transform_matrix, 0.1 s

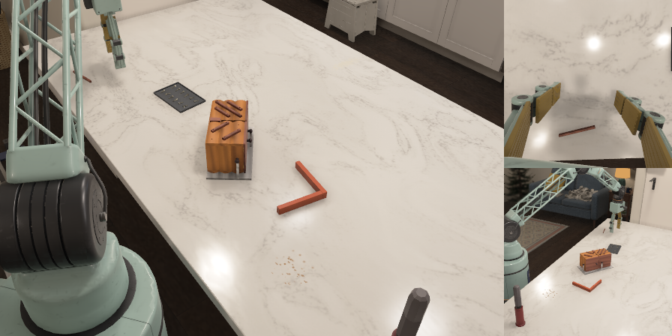R 911 395 65, 0 0 -100, -77 -64 -1, 110. Base. Camera -384 -426 822, 73 20 -65, 26 -97 0
matrix: 0.641 -0.768 0.005 0.911 -0.768 -0.641 0.004 0.395 0.000 -0.006 -1.000 0.065; gripper: 0.110
base: 0.000 0.000 0.000

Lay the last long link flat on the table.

matrix: 0.647 -0.762 0.005 0.909 -0.762 -0.647 0.004 0.397 0.000 -0.006 -1.000 0.064
